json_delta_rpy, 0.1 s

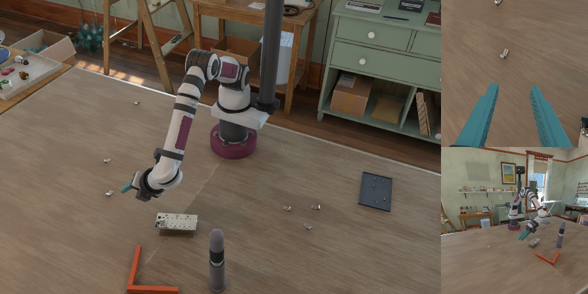R 432 -116 868, -14 -66 -74, -38 73 -58, 41. Camera 989 457 1718, -66 -34 -67, -45 89 -1

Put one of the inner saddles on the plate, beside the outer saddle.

{"arm": {"position": {"x": -1.7, "y": -10.2, "z": -1.4}, "rotation": {"roll": 2.6, "pitch": -3.5, "yaw": -6.7}}}
